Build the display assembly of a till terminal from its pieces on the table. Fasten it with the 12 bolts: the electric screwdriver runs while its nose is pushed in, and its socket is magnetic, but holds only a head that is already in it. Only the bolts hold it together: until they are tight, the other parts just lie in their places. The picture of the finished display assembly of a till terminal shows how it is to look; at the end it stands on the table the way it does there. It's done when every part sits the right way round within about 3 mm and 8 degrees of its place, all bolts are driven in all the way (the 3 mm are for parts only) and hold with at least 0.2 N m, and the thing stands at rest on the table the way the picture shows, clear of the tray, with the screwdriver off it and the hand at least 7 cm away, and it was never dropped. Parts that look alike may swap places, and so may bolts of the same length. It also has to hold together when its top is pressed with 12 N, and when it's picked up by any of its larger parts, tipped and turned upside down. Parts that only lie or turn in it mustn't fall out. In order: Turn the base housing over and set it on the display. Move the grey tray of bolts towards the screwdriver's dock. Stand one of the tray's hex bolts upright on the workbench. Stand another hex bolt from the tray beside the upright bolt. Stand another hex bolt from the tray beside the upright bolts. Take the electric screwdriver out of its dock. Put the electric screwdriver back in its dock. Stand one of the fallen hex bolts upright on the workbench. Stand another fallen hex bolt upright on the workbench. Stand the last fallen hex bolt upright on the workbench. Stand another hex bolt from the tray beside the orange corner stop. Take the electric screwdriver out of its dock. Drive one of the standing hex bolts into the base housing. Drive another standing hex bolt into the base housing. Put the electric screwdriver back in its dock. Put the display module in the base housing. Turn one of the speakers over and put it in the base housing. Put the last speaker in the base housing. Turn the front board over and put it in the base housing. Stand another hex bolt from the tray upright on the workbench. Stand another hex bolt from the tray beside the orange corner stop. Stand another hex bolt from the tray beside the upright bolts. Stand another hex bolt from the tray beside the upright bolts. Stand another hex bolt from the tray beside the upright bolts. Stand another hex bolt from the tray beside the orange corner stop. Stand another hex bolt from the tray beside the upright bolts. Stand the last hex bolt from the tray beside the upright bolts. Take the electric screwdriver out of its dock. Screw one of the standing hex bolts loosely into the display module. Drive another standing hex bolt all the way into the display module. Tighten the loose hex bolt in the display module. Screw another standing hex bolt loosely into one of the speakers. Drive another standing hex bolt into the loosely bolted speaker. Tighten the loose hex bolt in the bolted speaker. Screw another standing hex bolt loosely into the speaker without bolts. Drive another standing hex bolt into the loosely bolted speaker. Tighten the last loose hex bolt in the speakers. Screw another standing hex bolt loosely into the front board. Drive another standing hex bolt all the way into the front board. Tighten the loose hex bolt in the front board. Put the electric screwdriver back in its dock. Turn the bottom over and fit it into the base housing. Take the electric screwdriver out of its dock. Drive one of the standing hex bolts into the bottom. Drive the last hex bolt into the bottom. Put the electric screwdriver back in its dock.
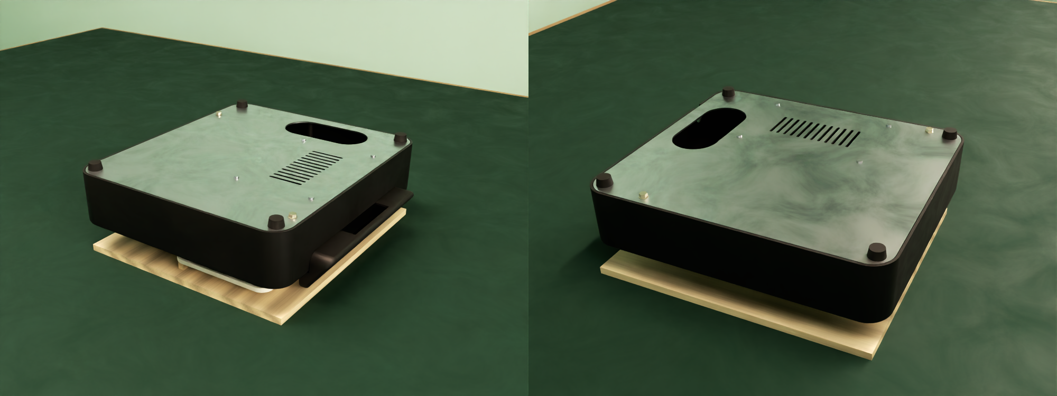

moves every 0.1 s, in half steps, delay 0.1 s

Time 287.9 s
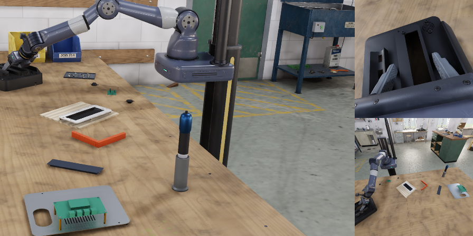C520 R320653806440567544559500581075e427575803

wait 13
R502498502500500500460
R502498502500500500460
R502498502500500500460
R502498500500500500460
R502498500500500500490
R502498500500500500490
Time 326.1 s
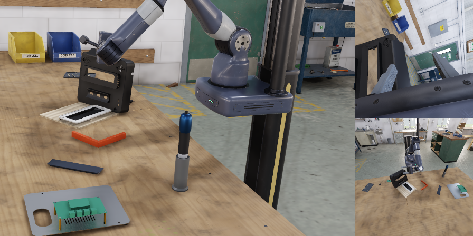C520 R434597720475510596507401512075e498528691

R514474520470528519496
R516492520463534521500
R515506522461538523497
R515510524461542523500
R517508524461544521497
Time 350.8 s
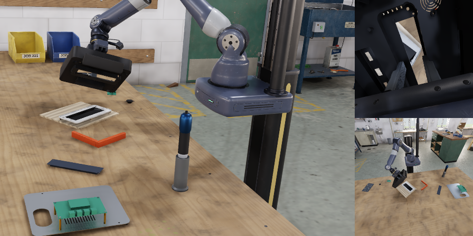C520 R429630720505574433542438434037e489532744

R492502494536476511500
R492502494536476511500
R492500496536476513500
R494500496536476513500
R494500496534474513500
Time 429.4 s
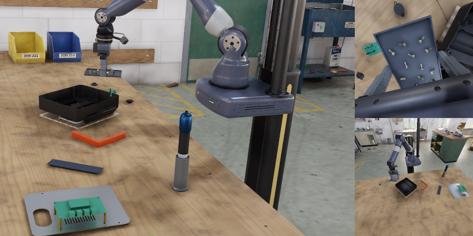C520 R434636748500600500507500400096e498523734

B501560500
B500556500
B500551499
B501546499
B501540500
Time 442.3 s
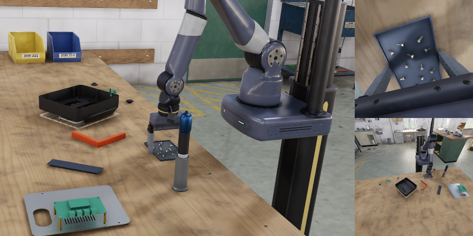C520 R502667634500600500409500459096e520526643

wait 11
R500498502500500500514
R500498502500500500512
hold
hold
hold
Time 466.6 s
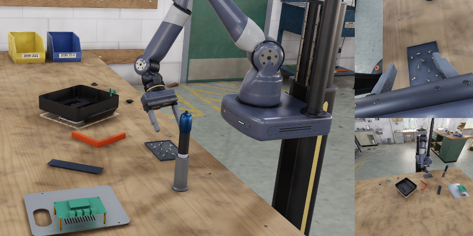C520 R505648635541571443414508449072e514526669

R508516500466502489492
R506520500468504491500
R504528500474504493492
R502534500484502496500
R502538500492500498492
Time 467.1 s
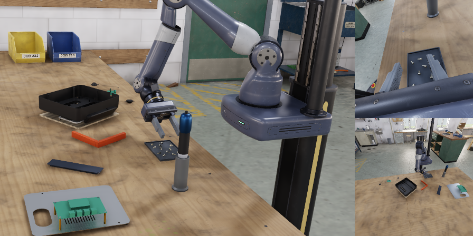C520 R506654635545549425414501449052e502542677

R502534498
R502526498500500500492
R502516500
R502506500500500500492
hold
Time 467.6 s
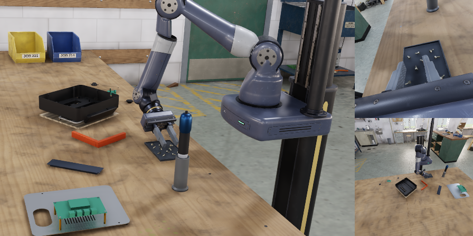C520 R507661635545547424414500449032e498551678

hold
hold
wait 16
R500500500500500502492
hold
R502502500
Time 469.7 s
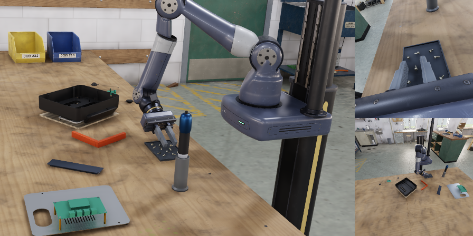C520 R506661635545547424414500449023e498551678

R502504502500502500492
R502506502
R502508502500500500500
R502510500
R502508500
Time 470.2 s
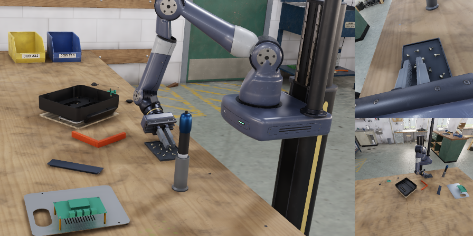C520 R507663635544547424414500450013e497552679

R500506500
R500506500500500500503
R502506500
R502500500
R500500500502500502496
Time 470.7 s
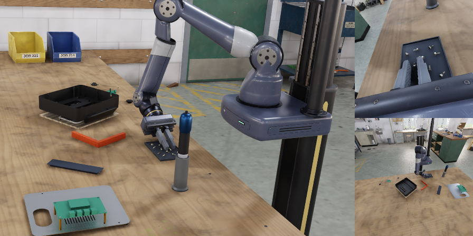C520 R507664635545546424414500449016e496554679

hold
R502500500500500500500
hold
hold
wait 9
R502500500500500500496
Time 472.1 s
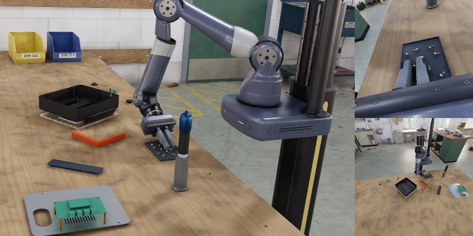C520 R506664635545547424414500449012e497554679

hold
R500500500500500500497
hold
hold
hold
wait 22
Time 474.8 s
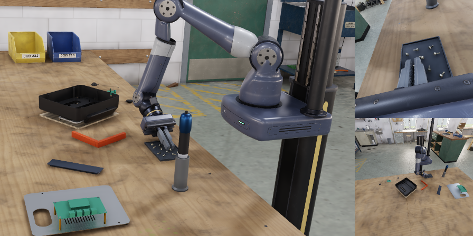C520 R506664635545547424414500449006e496554679

R502498502
R502492502502500502500
R498484504504500502500
R490480510510496504500
R479482522518492510500
R465490537530488517500
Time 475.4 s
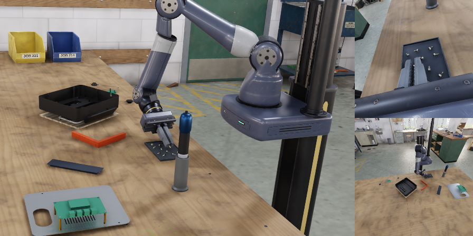C520 R505661636545550426414500448006e498549678

R451498553542484521500
R439500561549484525500
R432500564553486529500
R426502570553488531500
R420502574553492533500
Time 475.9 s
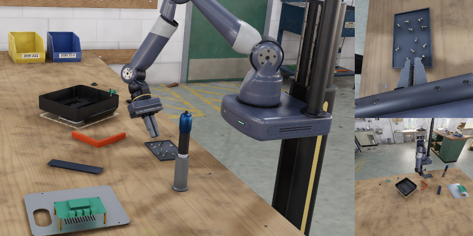C520 R491660650538582458421506439006e505536674

R416500576549494535500
R410498578547496539500
R406494576543496541500
R408492570537498539500
R422496564529498535500
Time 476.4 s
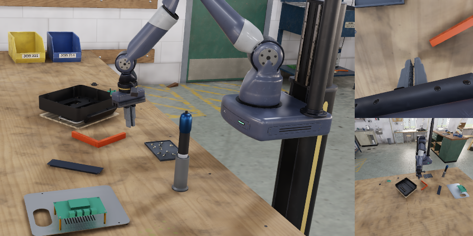C520 R467660671508600502422507438006e509531671

R441502555521498529500
R461512539514500520500
R479520522508500512500
R496520510504500506500
R502516502
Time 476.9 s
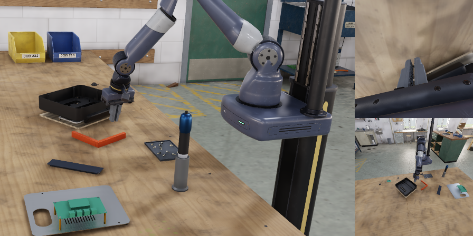C520 R452662683485597519422500438006e507534672

hold
hold
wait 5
R502500500
R502504500
R502506500
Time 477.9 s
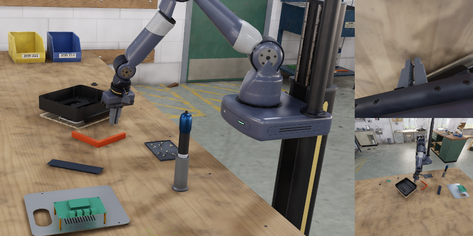C520 R453664683484597519421500438006e506535672

R502504500
R502504500
R502504500
R502504500
R502498500
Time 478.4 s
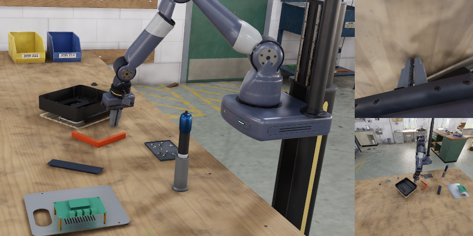C520 R453666683484597520421500438006e505536672

hold
hold
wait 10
R500500500500500500505
hold
hold
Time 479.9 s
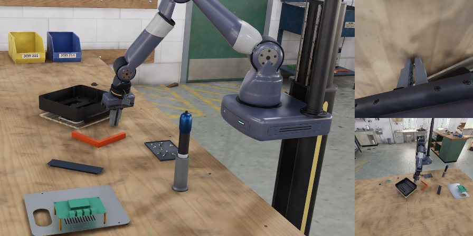C520 R453666683485597520421500438011e505536672

R502498500
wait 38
R502494500
R500488500
R504482498502496498500
R510476496504488496504
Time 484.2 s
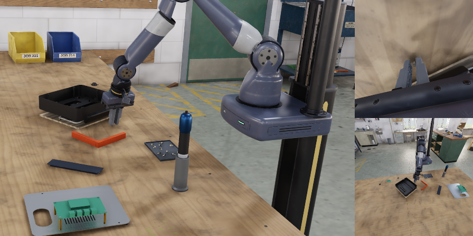C520 R453664683485597520422500438011e506535672

R518476492510478492500
R526482489516466488500
R530488485520456482500
R534494483524450481500
R536496483526448481500
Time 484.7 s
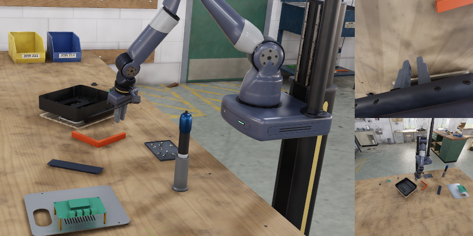C520 R459660680488595529445518419015e509531667

R536496485527448479500
R534494485527448479500
R532494481527448479505
R533494479527448479500
R530492483527448479500
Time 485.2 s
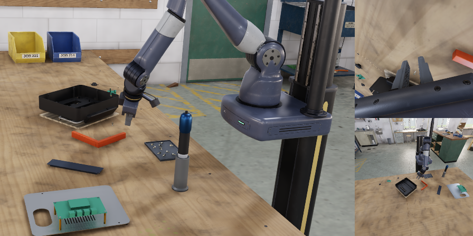C520 R468658675487588546496546411020e511531657

R530492485529448479500
R528492483529450479500
R526492481529450479500
R526492481529450479500
R526492483529450479500
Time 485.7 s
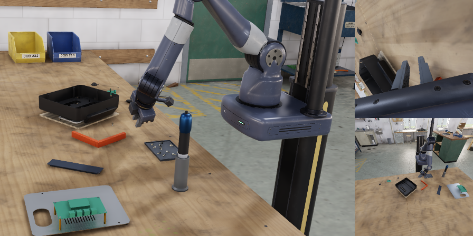C520 R476656669478577560546563438020e514531646

R526492483531450479505
R526492481531450479500
R527494479531450479500
R524494481530450481500
R522492481530450481500
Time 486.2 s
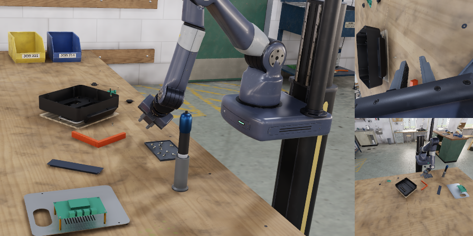C520 R483655664461564566578561487025e518533634

R525490479530450481500
R525492479532450481500
R527494479532450483500
R527494477532450483504
R527494477532452483500
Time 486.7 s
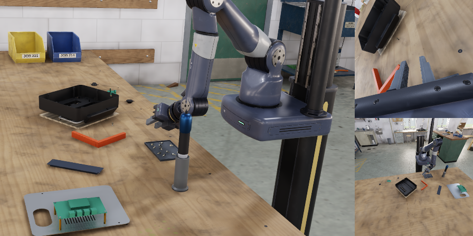C520 R489653657440553560580541543026e523536623

R527494477532450483500
R525496475532450485500
R525498475530452487500
R523506479528458489500
R518516486522466491503
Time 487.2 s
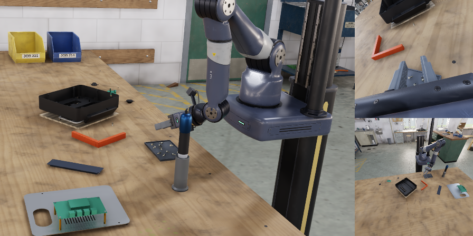C520 R496652650423547543554510584029e530541613

R512528492514478492500
R506536498506490496496
R502534500
R502524500
R502514502
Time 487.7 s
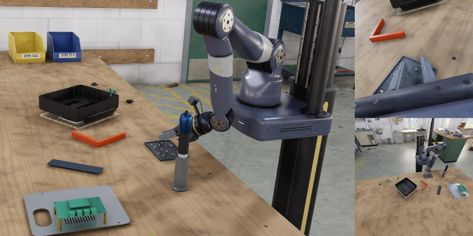C520 R498660648420547537541500591028e529551606

hold
hold
R500498502500498500500
hold
hold
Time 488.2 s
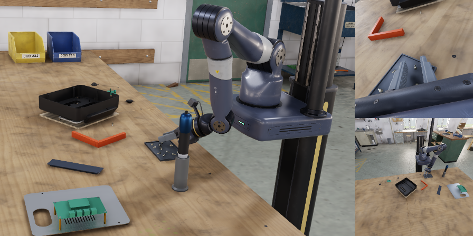C520 R498661648420547536541500591028e529553606

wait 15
R500500500500500500492
R500502500
R500504502
R500504502500500500492
R498506502
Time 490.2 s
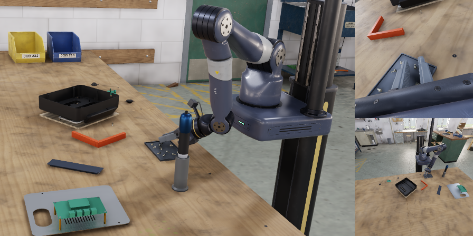C520 R498662648419547536541500591016e529554606

R500508502500498500500
R500508502
R500508502
R500508502
R500506502498500500503
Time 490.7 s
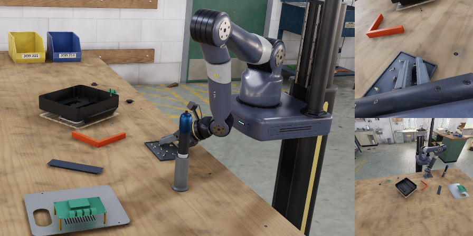C520 R498664648419547535540500592012e528557605

R500500502500500500500
R500500502500500500497
hold
hold
hold
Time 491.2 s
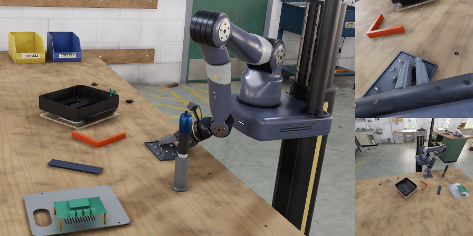C520 R498664648419547535540500592011e528557605

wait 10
R500498502
hold
R502498502
hold
hold
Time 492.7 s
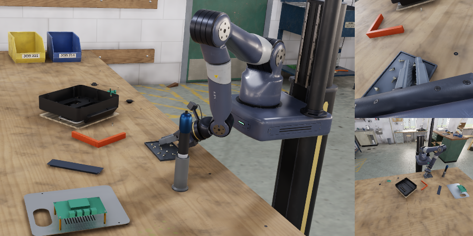C520 R498664648419547535540500592011e528557605

R500500502
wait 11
R498498502
R498498504
R498500504
R500502502
hold
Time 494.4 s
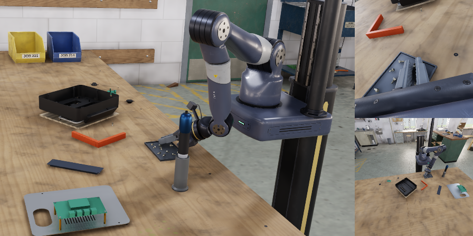C520 R498664648419547535540500592011e527557605

hold
hold
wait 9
R500500502500500500496
hold
R500500502500500500497
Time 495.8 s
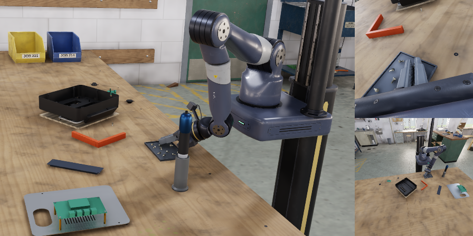C520 R498664648419546535540500592007e527557605

hold
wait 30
R500496502
R500490500
R498484502496504500500
R494478506492512504500
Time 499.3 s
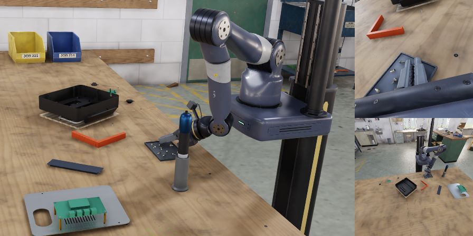C520 R498663648419547536540500592006e527556605

R488478514486522508500
R484484520478534511500
R481492528472544515500
R479494530468548517500
R479498530466550517500
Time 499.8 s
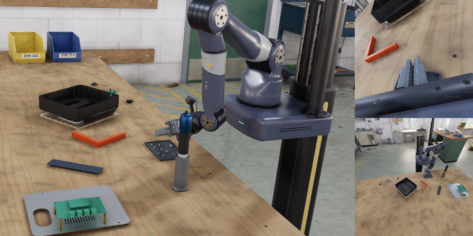C520 R494659652426547548561519577006e525549611

R479498530468552519500
R481498530467552521500
R483498526467550521500
R483500526467550521500
R481500526467550521500
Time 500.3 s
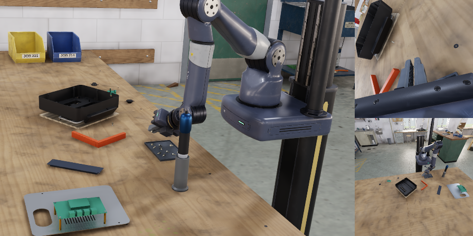C520 R488658661446553565581553524006e520543621

R481500528467550521500
R483498528469550523500
R485498526469550523500
R481498524469552523500
R479498524471552523500
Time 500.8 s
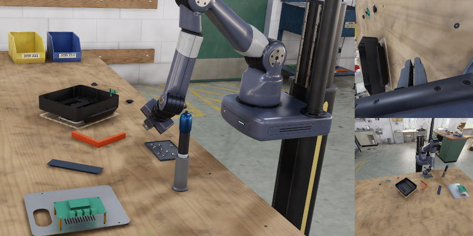C520 R483659668466564569566568469006e515538633

R479500522471552523500
R480502520471550525500
R480500520471550525500
R480500520473552523500
R476498519473552523500
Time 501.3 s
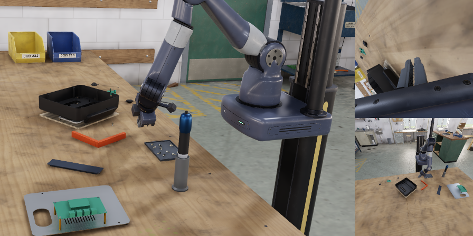C520 R477659673483577562523564427006e512534645

R476498519473552525500
R478498519475554523500
R480500520475552523500
R479500522475552523500
R479498522475554523500
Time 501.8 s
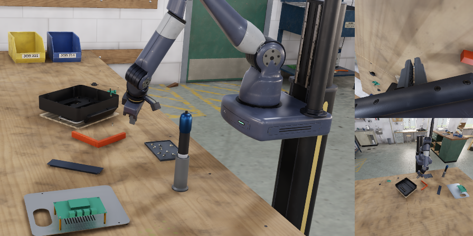C520 R471659678492587548468544416006e511531656

R478498519475554523500
R476498519475554523500
R475498521475556523500
R475500521477552521500
R478504517482546518500
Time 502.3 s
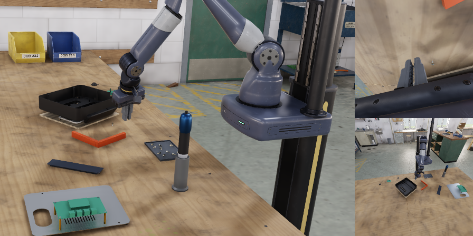C520 R464659684493595530422514439006e510530667

R484512514486538514500
R490520510490524510500
R494522506494512506500
R496518500498504504500
R500512498
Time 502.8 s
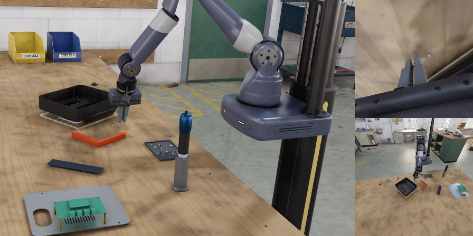C520 R460663686490597523408500460006e508533673

R502504500500500500500
R502500500
hold
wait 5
R502502500
R502504500
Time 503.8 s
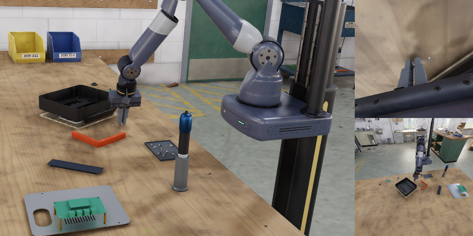C520 R460665686490597523408500460006e507534673

R502504500
R500506498
R500506500
R502498500
hold
